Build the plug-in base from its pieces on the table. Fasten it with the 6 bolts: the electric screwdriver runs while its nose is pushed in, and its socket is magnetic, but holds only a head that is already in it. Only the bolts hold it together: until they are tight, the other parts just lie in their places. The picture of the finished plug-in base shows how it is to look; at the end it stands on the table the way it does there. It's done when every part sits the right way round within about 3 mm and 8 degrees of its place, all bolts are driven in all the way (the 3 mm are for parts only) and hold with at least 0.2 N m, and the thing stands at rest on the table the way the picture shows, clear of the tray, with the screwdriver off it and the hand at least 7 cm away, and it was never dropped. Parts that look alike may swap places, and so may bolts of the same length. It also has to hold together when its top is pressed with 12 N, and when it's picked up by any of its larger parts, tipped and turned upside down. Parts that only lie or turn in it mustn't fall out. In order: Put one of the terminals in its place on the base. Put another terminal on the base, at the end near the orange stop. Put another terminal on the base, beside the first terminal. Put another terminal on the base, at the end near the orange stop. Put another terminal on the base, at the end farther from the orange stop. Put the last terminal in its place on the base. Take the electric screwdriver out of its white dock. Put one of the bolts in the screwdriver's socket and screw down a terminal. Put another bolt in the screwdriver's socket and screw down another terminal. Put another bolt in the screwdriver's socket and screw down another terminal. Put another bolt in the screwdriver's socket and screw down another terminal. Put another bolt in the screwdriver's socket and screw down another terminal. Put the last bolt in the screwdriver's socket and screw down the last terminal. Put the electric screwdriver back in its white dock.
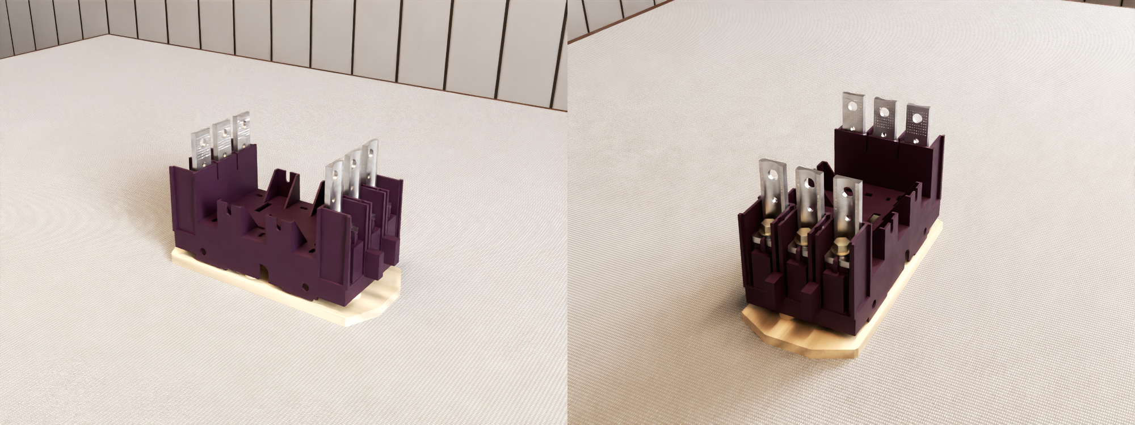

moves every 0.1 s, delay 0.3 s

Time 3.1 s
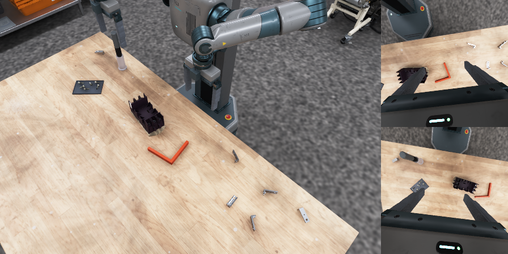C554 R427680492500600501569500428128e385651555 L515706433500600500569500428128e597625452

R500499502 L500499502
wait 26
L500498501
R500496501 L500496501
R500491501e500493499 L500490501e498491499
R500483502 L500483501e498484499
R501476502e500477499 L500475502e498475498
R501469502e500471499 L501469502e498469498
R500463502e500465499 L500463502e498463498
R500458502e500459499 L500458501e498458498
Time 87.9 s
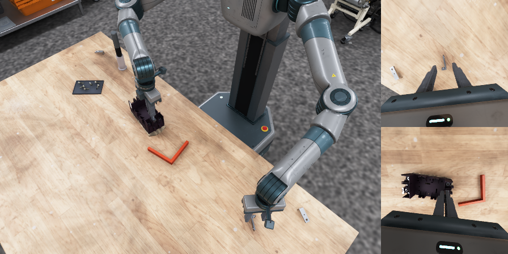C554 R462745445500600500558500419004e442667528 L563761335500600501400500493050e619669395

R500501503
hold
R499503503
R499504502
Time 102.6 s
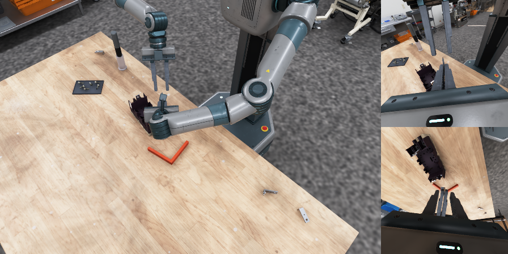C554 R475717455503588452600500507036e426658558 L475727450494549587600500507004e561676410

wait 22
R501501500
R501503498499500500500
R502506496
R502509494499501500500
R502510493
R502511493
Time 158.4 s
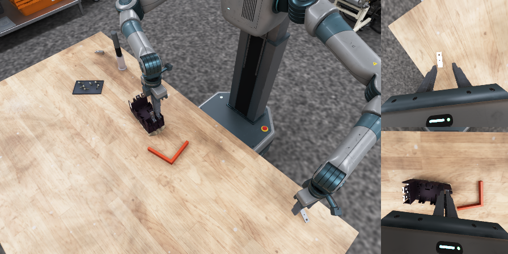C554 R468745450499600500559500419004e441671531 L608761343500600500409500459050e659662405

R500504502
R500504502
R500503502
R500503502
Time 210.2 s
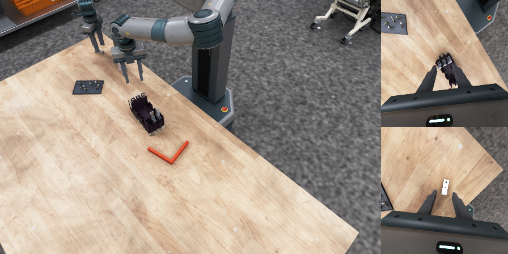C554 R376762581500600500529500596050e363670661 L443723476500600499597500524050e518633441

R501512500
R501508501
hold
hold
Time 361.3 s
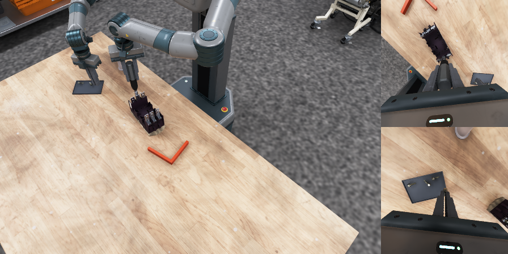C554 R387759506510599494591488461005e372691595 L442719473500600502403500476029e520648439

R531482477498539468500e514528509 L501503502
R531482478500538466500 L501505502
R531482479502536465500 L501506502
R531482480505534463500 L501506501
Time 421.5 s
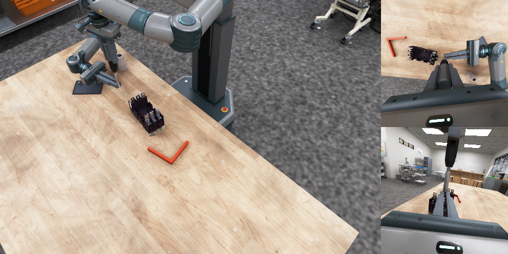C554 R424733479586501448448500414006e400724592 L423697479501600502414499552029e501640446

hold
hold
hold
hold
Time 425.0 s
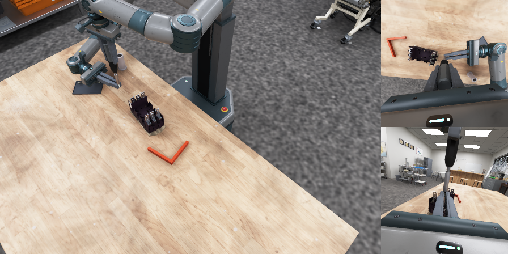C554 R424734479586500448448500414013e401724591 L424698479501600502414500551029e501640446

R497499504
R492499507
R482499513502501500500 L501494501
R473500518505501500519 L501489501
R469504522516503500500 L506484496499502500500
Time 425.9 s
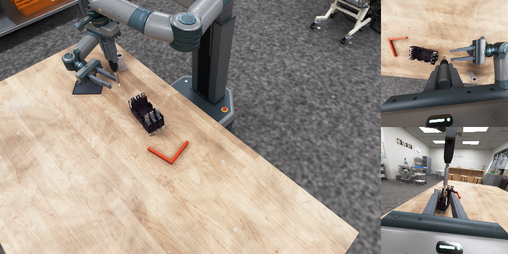C554 R416735484585505447447508416036e397722595 L424695478501600501415500552029e502639446

R483514522551515501500 L545511449499518498500e548508484
R483514523550519501500 L546513448498519498500
R482514524549522502500e472469514 L547513448498519498500
R481513525547525503500 L547513450498518498500
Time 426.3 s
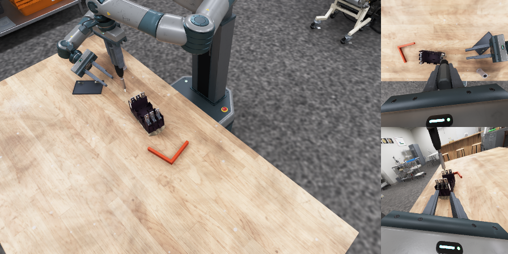C554 R409739491579532448439545435036e386716605 L434695467502600500423502564029e511638442

R481513525545528505500 L546512452499518498500
R480512525543531506500 L540512457499516498500
R479512525541533507500 L534512464499514498500
R479511525539536508500 L522514478499510499500
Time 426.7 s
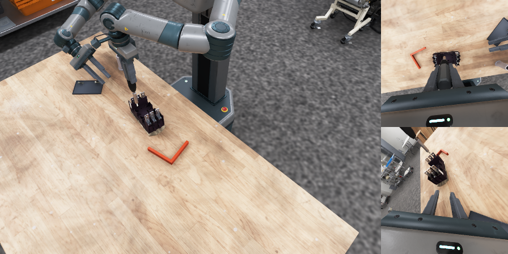C554 R403744498567560456428567481036e376707611 L448700451504600498438504578029e527641438

R479511525537538510500 L512517491499507499500e509507499
R479511525534540512500e491478490 L503516501
R478511525531542513500 L500514506e496505500
R478511526528543515500 L498508506
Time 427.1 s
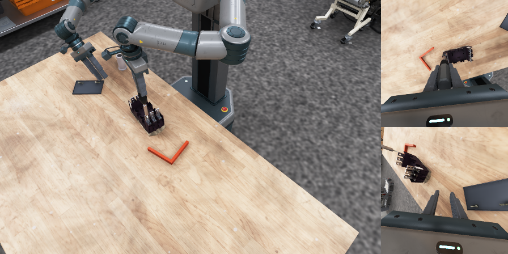C554 R397748505547582467427557536036e370697613 L458705440505600497450505586029e539644436

R477509525526544516500
R479508524523541517500 L500499503
R481509522520538516500
R487514518514529513500
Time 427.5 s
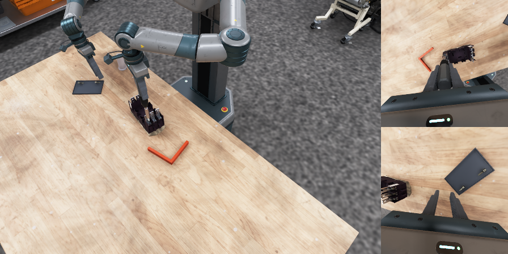C554 R390752512523596482447528580036e367690610 L458709441505600496452506587029e540646436

R491520513509520509500
R495522508
R498518504
R500512502501501501500
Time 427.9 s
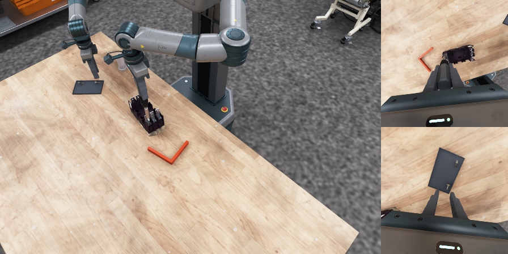C554 R385756519503600497480504598036e368688605 L458710441505600496452506587029e540646436

hold
hold
hold
hold
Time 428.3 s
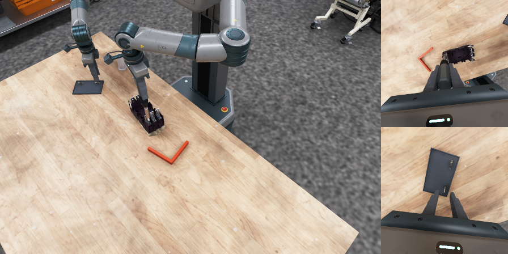C554 R384762520500600500486500599036e369691604 L458710441505600496452506587029e540646436

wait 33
R500499501500500500477
R500502501500501500500
R501505501
R501510501500502500500
R501514502
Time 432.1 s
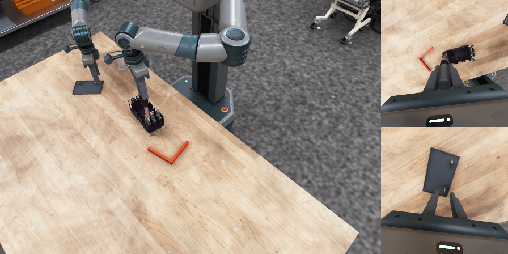C554 R384762520500600500486500599028e369691604 L458710441505600496452506587029e540646436

R500516502500502500500
R500515501
R500513501
R501509500
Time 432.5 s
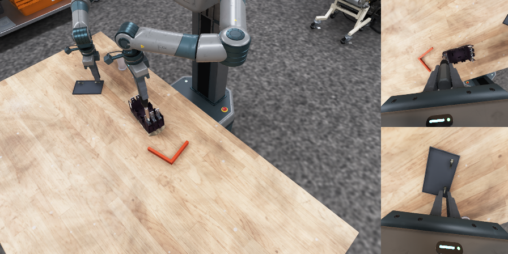C554 R384765520500600500488500599013e370692604 L458709441505600496452506587029e540646436

R501506500
hold
hold
hold
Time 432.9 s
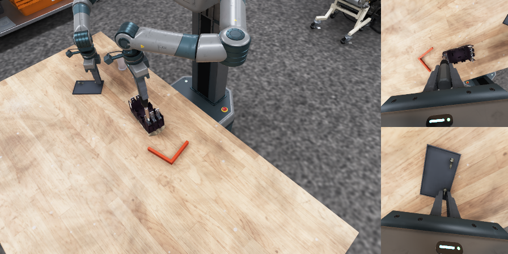C554 R384769520500600501489499599013e371694604 L458710441505600496452506587029e540646436

R500500501499500500487
hold
R501500500499500500500
hold
L500498501
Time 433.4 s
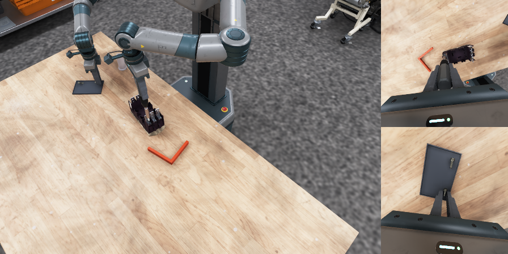C554 R384770520500600501489499599008e371695604 L458709441505600496452506587029e540646436

hold
hold
hold
hold
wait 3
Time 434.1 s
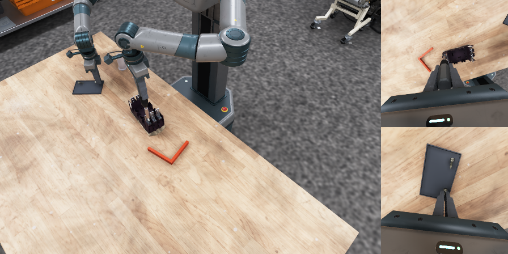C554 R384770520500600500489500599005e371695604 L458710441505600496452506587029e539646436

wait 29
L500499502
L499500502
L499502503
L499504503
L500505504
L500505504
L500505504
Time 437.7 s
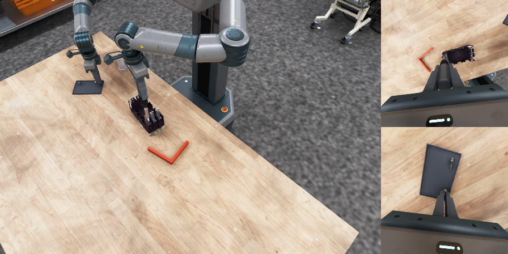C554 R384770520500600500489500599005e371695604 L458710441505600496452506587029e539646436

L499505503
L499505503
L499504503
L499504502
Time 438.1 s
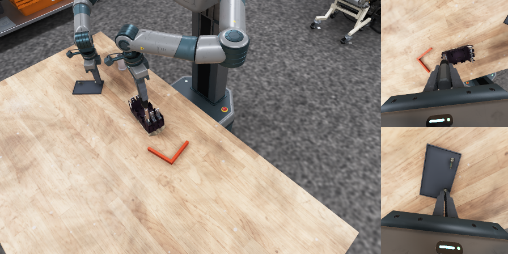C554 R384770520500600500489500599005e371695604 L458713442505600496452506587029e539647436

L499504502
L500505502
L500505502
L501504501501500502500
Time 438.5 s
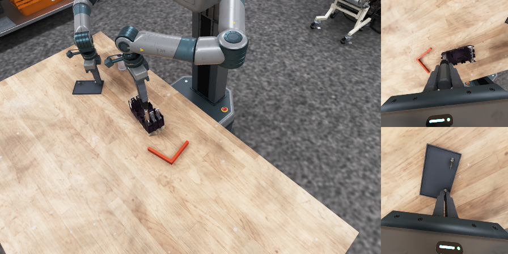C554 R384770520500600500489500599005e371695604 L457715442506600496452507587029e538648436

L501502500502500502500
L502501499503500503500
L502501498
L503501498503500502500
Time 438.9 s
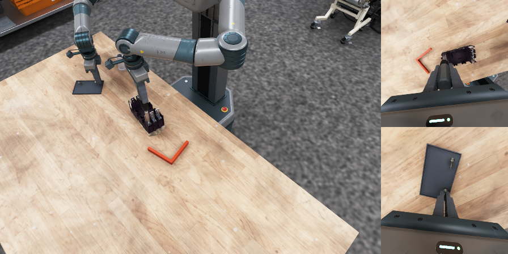C554 R384770520500600500489500599005e371695604 L457717442506600495452507587029e538649436

L503501498503500502500
L503501498
L503501499502500502500
L502502499
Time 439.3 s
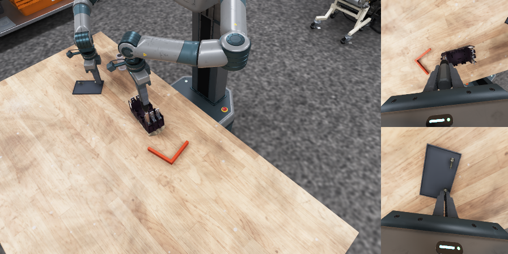C554 R384770520500600500489500599005e371695604 L458718441503600498452503588029e541650436

L501503500
L500503500
L500503501
hold
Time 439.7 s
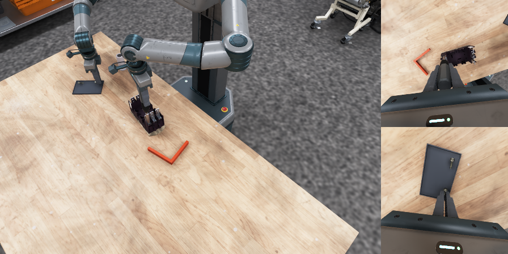C554 R384770520500600500489500599005e371695604 L459719440501600501452500588029e543651436

hold
R500499501 L500498501
hold
hold
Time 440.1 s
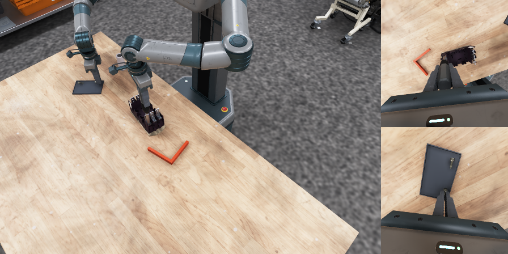C554 R384770520500600500489500599005e371695604 L459719440502600501452500588029e543652436

hold
hold
hold
hold
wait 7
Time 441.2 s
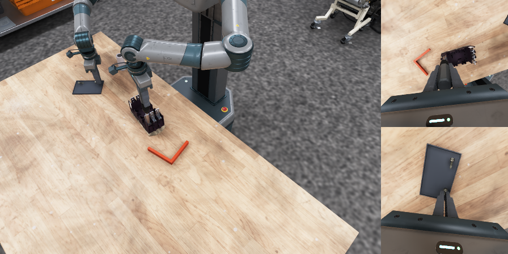C554 R384770520500600500489500599005e371695604 L459719440502600501452500588029e543652436

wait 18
R501498501
R500493501
R500486501
R501474500499499500500
R505463498499497500500
R511452492497493500500
R518444487496489501500
R524439482494486501500
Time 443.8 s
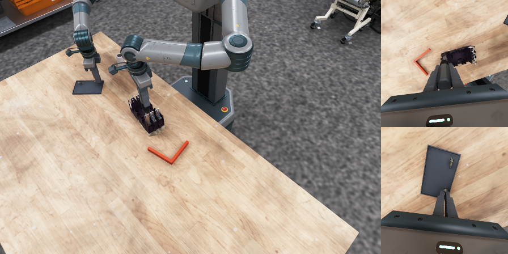C554 R384767520500600500489500599005e371693604 L459719440502600501452500588029e543652436

R529438479493483501500
R530440477493482501500
R530442477493481501500
R530442476492481501500
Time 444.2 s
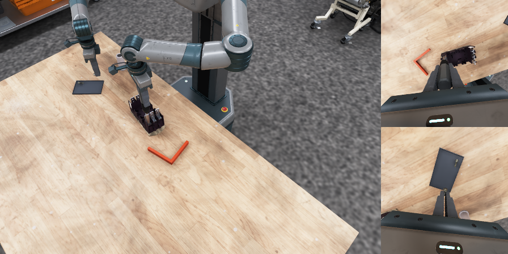C554 R388751516499600496479504598005e368687602 L459719440502600501452500588029e543652436

R531442476492481501500
R533444474491479502500
R536449472490478503500
R540456469489475504500
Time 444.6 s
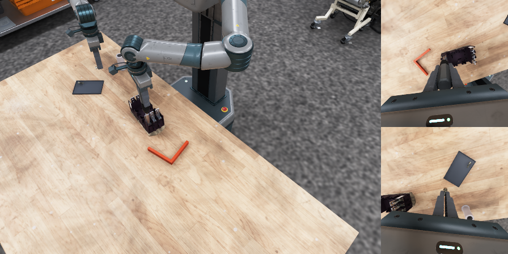C554 R397733509499599488460511591005e367680595 L459719440502600501452500588029e543652436

R543464467488474505500
R546473465487472506500
R547482465487472508500
R548492464486472508500 L500502502
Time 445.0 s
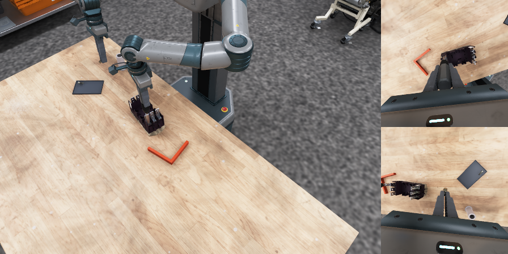C554 R408716500501597478440518578005e368672587 L459719440502600501452500588029e543652436

R548502464486472509500 L500504502
R546514465486473509500e517511478 L500506502
R543527467487475510500 L500506501
R538538469488477510500 L500506501
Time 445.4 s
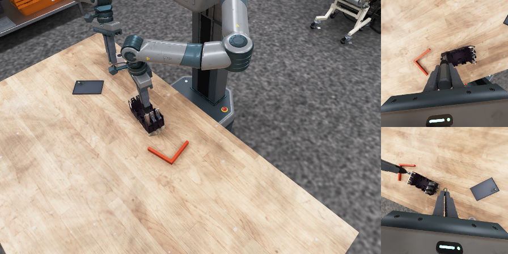C554 R422710489502594465418521554005e373670578 L459719440502600501452500588029e543652436

R535546471489480510500 L500506501
R534550473489481510500
R534551475489482510500 L500506501
R532552475489482510500
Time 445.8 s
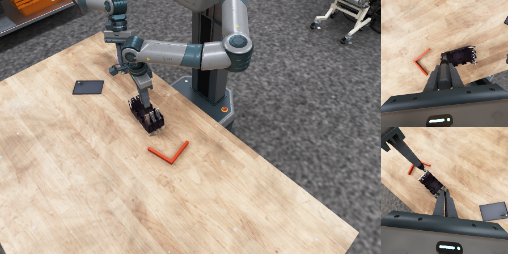C554 R436716478504589454405517526005e378674571 L459720440502600501452500587029e543652436

R530552475490483509500
R525550474492486508500e522527492
R520547474493490506500
R514542474496494503500 L500506501
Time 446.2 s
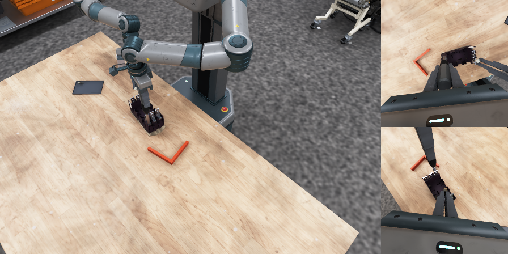C554 R447732469504583445400508504005e385684567 L459720440502600501452500588029e542652436

R509538475
R505532478499498500500 L500506502
R502526482
R502519489499500500500
